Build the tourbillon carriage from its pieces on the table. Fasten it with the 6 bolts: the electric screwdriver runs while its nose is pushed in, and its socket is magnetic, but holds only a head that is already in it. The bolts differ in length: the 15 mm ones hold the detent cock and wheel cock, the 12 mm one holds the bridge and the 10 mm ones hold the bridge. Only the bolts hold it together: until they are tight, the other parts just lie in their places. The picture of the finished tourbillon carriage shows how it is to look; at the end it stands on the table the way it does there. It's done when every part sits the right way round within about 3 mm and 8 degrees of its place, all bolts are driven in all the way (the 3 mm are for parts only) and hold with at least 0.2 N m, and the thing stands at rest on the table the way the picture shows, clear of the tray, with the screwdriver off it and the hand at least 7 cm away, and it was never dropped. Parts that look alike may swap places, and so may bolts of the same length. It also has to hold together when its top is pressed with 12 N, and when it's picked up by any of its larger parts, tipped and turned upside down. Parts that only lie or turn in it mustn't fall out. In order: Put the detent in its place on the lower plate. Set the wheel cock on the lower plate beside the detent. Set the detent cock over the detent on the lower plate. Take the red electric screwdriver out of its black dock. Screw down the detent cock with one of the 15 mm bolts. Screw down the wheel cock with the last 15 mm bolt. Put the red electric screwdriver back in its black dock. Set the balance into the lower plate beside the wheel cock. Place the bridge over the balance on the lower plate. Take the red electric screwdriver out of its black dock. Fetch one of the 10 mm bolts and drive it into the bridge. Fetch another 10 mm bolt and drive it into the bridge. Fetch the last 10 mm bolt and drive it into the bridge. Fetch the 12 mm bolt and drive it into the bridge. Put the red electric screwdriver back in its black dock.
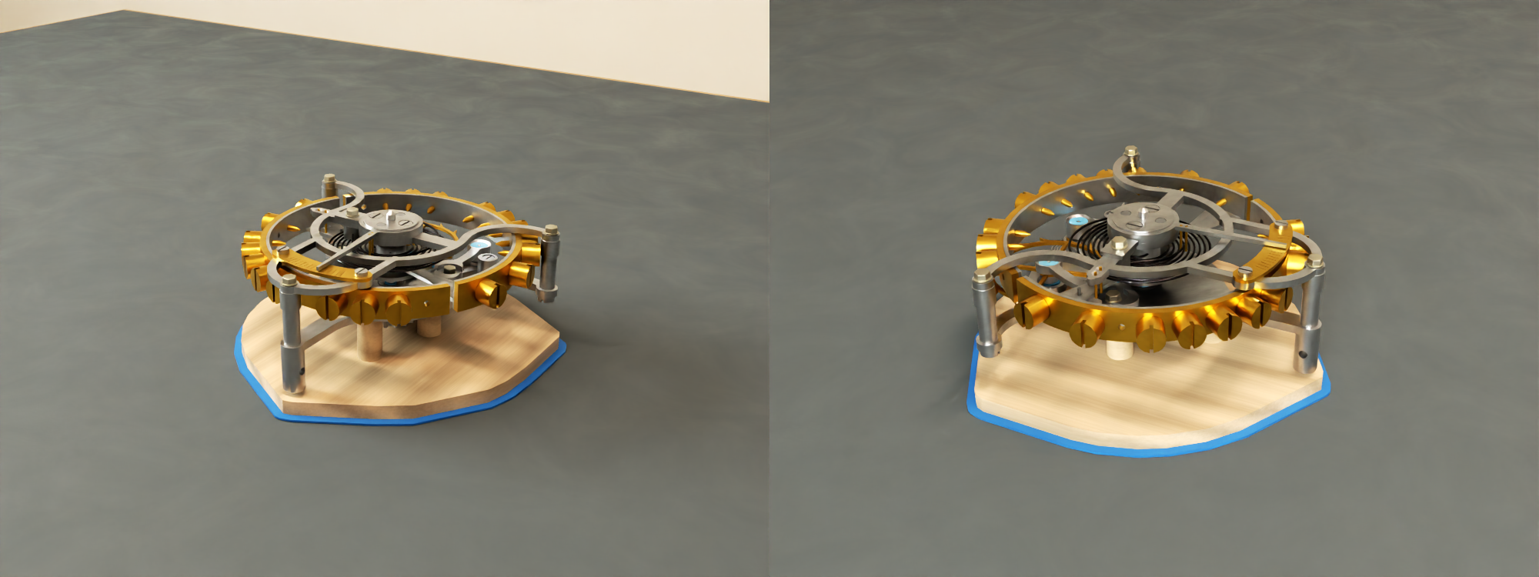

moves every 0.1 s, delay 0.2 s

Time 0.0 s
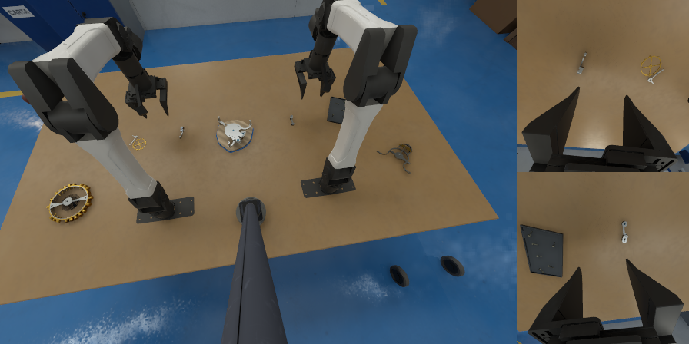C567 R553627382500600497401500485075 L406628360501600497401500485075

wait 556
L500500500500500500497
L498501499500498500500
L496502498500494500500
L492505497500488500500
L486507495499481500500
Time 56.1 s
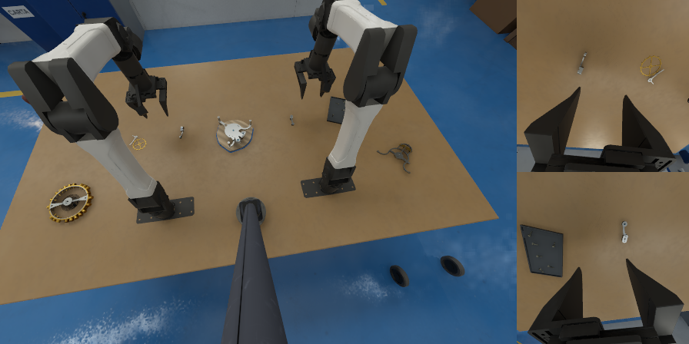C567 R553627382500600497401500485075 L406628360501600497402500483072

L481509493499474499500
L478509492500469499500
L476511490500465499500
L474511489500464500500
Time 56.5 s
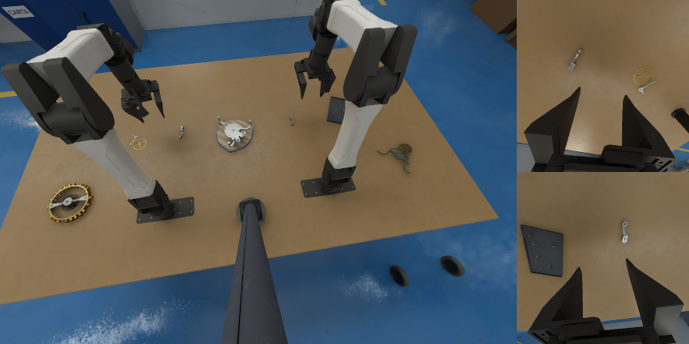C567 R553627382500600497401500485075 L400632358502600496410500457072

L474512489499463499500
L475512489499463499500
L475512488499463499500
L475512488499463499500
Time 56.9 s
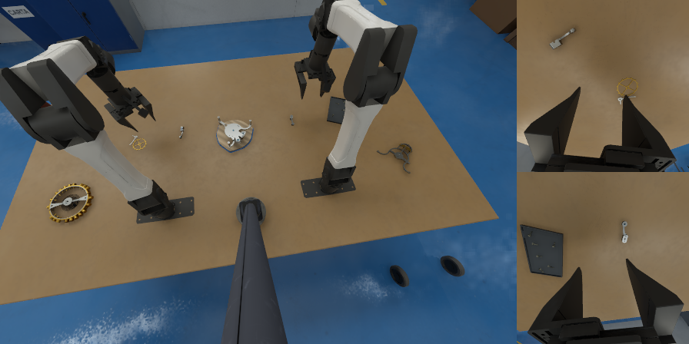C567 R553627382500600497401500485075 L391636354504600497437500422072

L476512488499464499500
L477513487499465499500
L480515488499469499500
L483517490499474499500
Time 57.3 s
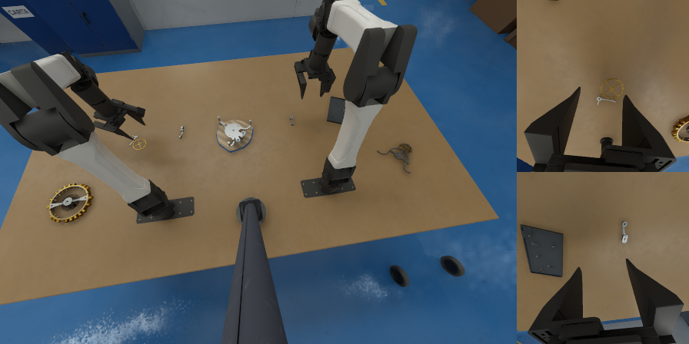C567 R553627382500600497401500485075 L383640350506600497475499403072

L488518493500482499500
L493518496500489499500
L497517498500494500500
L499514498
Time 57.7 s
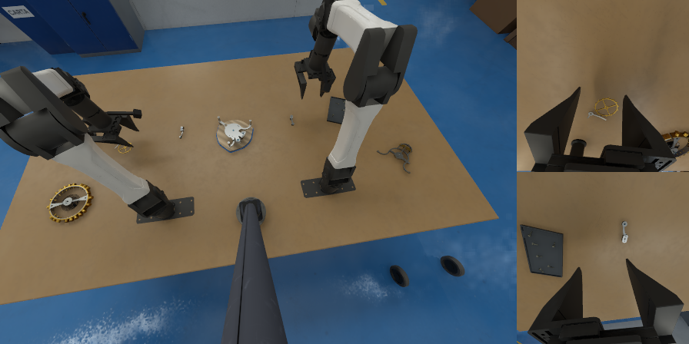C567 R553627382500600497401500485075 L378646348508600498500498400072

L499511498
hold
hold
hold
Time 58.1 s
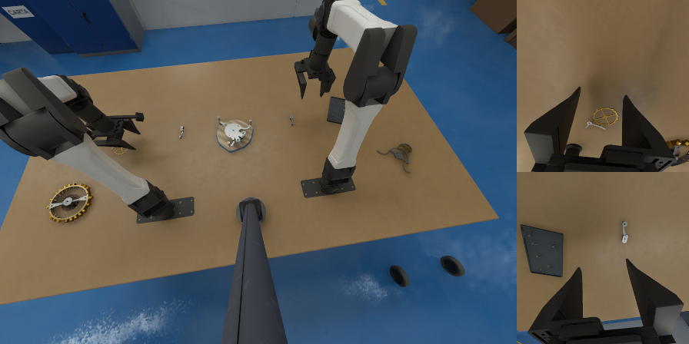C567 R553627382500600497401500485075 L378650348507600499501499400072

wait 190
L499501499
L498498499
L494496499
L486493497500498500500
L476493495501497500500
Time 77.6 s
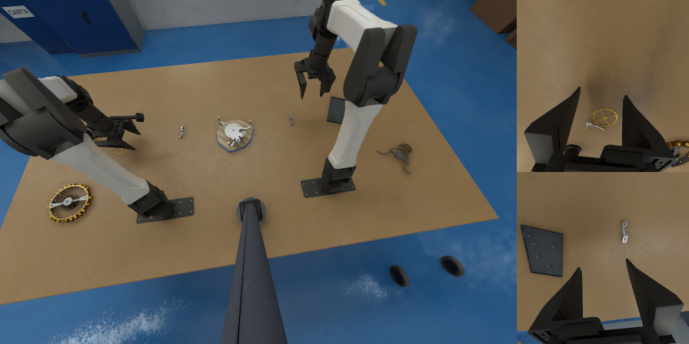C567 R553627382500600497401500485075 L378649347508600498502498400072

L467495493501496500500
L464499491500496500500
L467502491500496500500
L475505492
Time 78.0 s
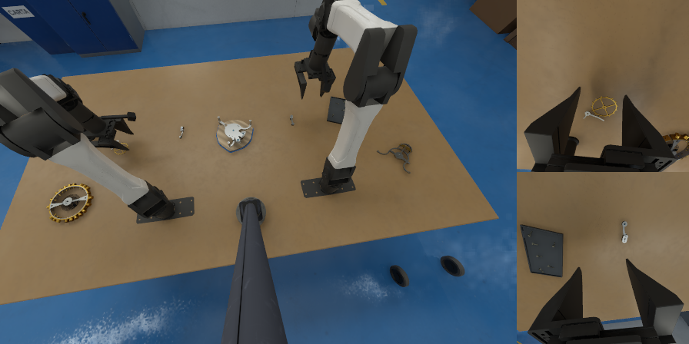C567 R553627382500600497401500485075 L369647345507600499506499400072

L484506494
L491506496
hold
hold
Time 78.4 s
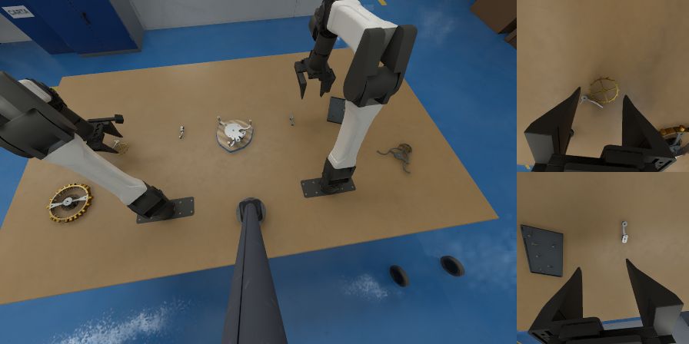C567 R553627382500600497401500485075 L362649343508600499509499400072

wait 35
L497502500
L498506499
L498510498
L498514497
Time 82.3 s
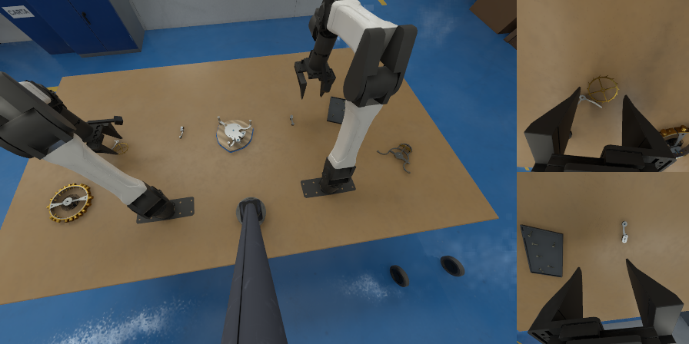C567 R553627382500600497401500485075 L361650343507600500509499400072

L498514497
L499512498
L500508498
L500505498
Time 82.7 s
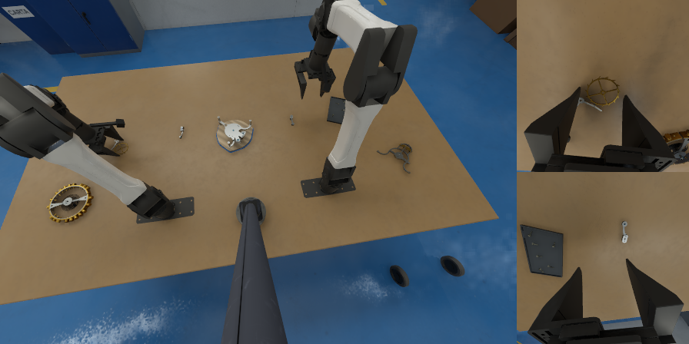C567 R553627382500600497401500485075 L360653342507600500509499400072

L500505498499500500483
hold
hold
hold
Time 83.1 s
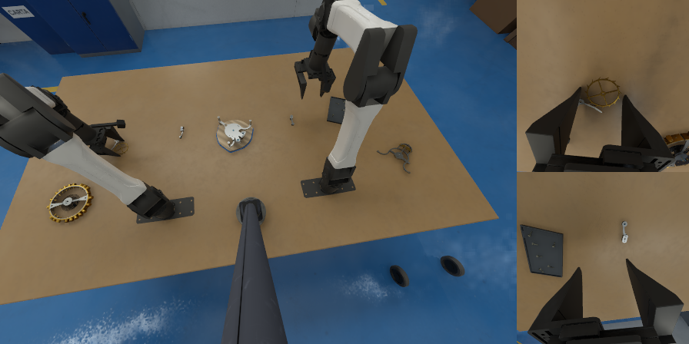C567 R553627382500600497401500485075 L360654342507600500509499400058

hold
L500505498499500500495
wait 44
L500503498
L500499498
L501493500500500500500
L502486504501501501500
L502479512505504503500
L506475525511509506500
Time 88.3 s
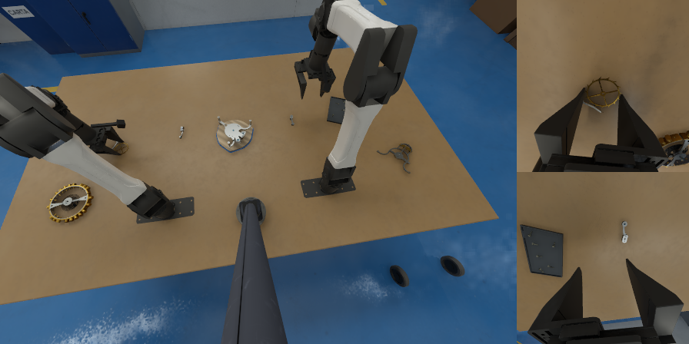C567 R553627382500600497401500485075 L361652342508600500508499400058

L514476538517514508500
L521478552522519509500
L529480558525523510500
L535480557526525510500
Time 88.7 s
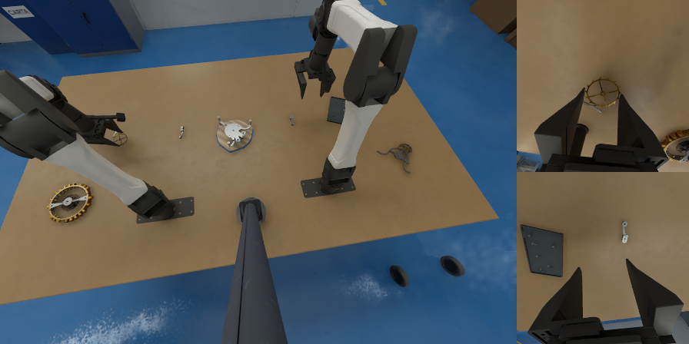C567 R553627382500600497401500485075 L365645354500599516493516402058

L540477554527525510500
L544474552527526509500
L548471548527526509500
L550468543527526509500
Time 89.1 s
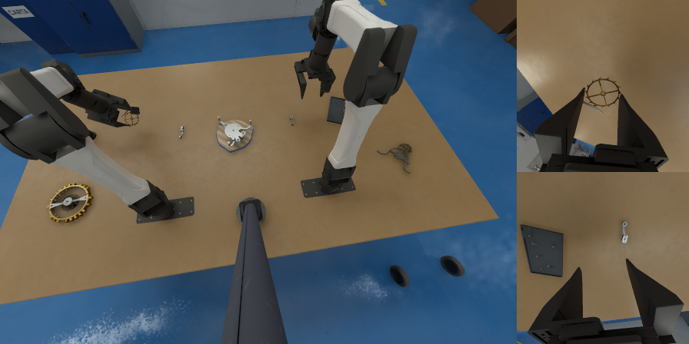C567 R553627382500600497401500485075 L377638373499589546462543418058

L553466537526525508500
L555463533526525508500
L558462528526525508500
L561461523526525508500
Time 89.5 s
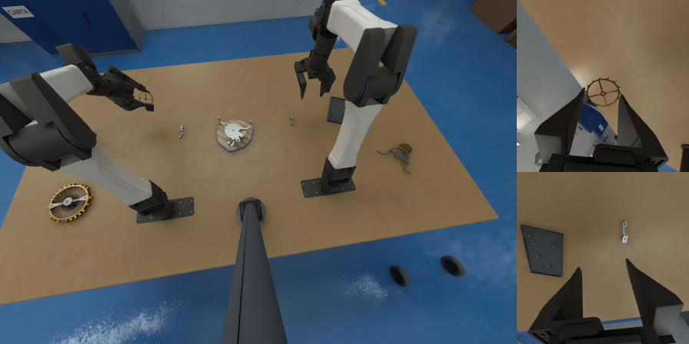C567 R553627382500600497401500485075 L395627387509570571437558449058

R497498499501501501500 L563461517526525507500
R491495498501503504500 L563461511526525507500
R481489497502506508500 L562461505526525506500
R468481495504508514500 L561460499526524506500
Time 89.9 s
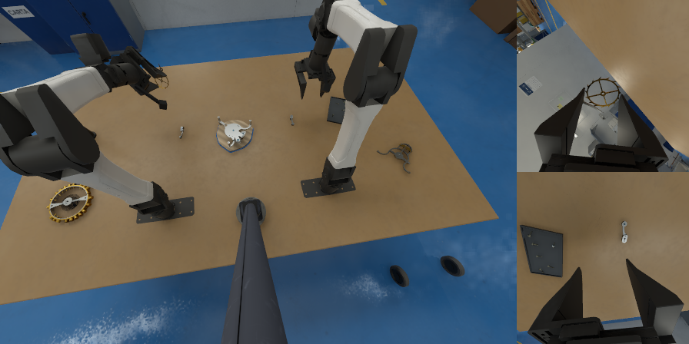C567 R552626382499600497401498486075 L415614394527548584422562490058

R456472493505511519500 L561459493526524506500
R449464489505513522500 L560458486526523506500
R446459485504513524500 L559459481526523505500
R446455482502512525500 L558460476526522505500
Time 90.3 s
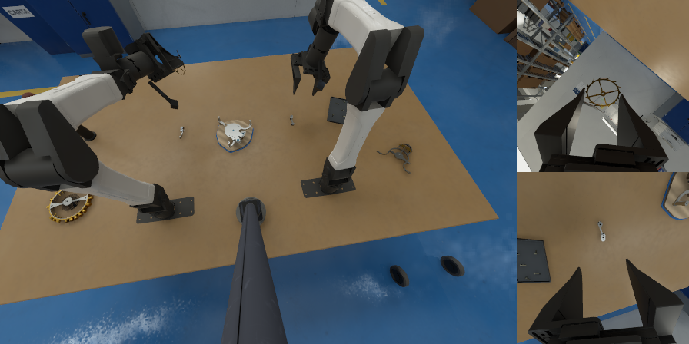C567 R539619380479598503402479498075 L436601392549524584421553530058

R447452479499511526500 L557462471526522504500
R450451476497509526500 L555463466527522504500
R454450474496507525500 L552463462527522504500
R458447472495506524500 L549464457527521503500
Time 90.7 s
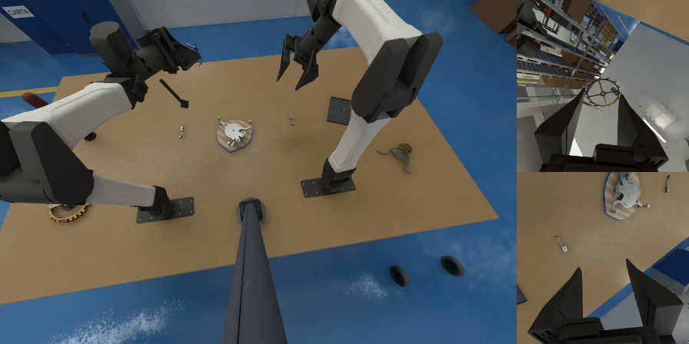C567 R521603373452587508413451510075 L456587383569503572431535564058

R462446469493504524500 L547464452528520502500
R467445466492502523500 L544467449528520501500
R473444463491501523500 L541470447528520501500
R478444460490499522500 L536474444528520501500
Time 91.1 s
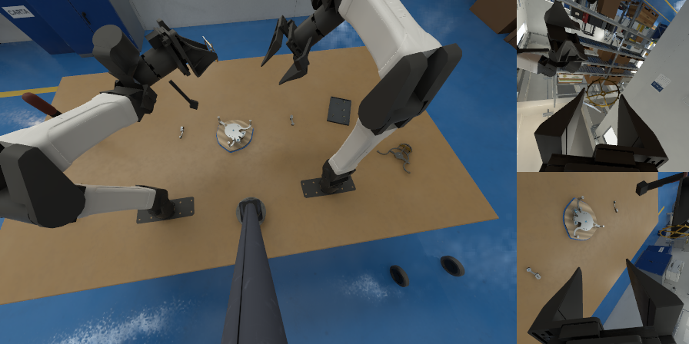C567 R507586363429571505431430520075 L472575368585484551450509586058

R482446458490498521500 L532477443528518500500
R485450458490496519500 L527480445526517499500
R486459463490496516500 L521484453522514499500
R485470469492496512500 L514489464517510499500
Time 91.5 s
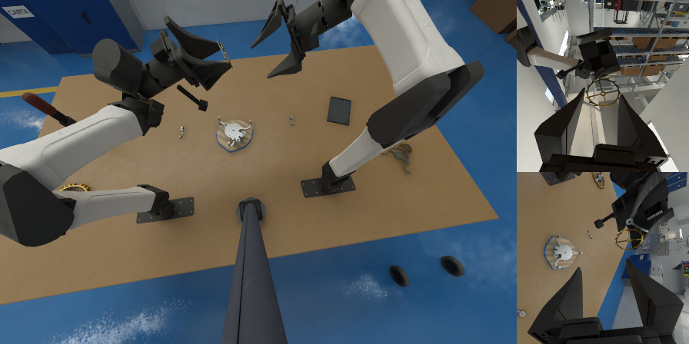C567 R501567349414551496450418527075 L484566349593471524470479593058

R486483478494497508500 L508494476511506500500
R487492486 L504497487
R491497493 L502499494503502500500
R494499496 L501500497501501500500
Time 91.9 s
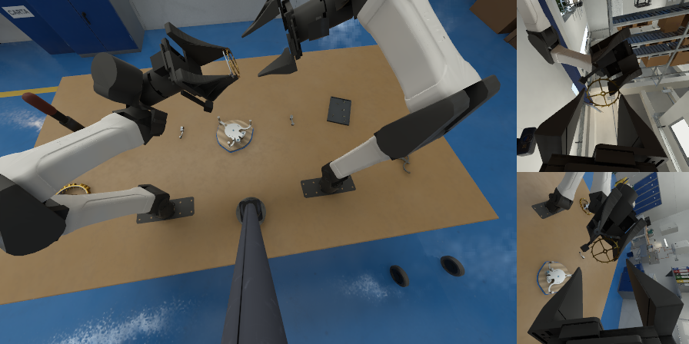C567 R496560341409540489459415532075 L487563340594468511478466591058

hold
R499500499
hold
hold
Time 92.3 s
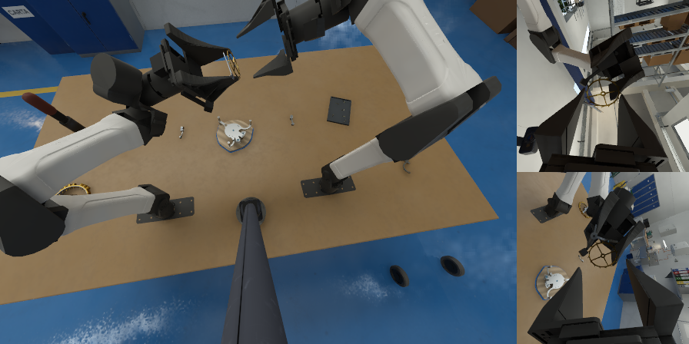C567 R494560340409540489459415533075 L487563339594468510479465591058

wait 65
R499500499
R496502498500500500500
R493503497499500500500
R489504496
R487504496499500499500
R487505497
R489504497
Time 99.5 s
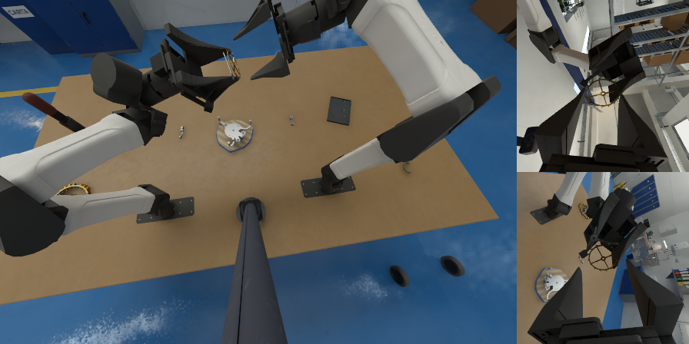C567 R492561339409539488459415533075 L487563339594468510479465591058

R491505499
R494503499500500500500
hold
hold
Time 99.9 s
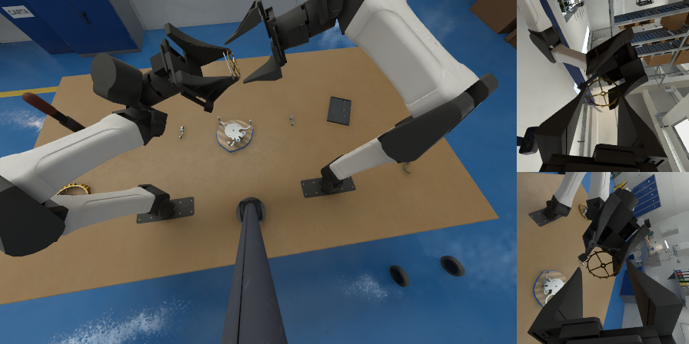C567 R488562338409540488458416534075 L487563339594468510479465591058

hold
R499501501500500500480
hold
hold
hold
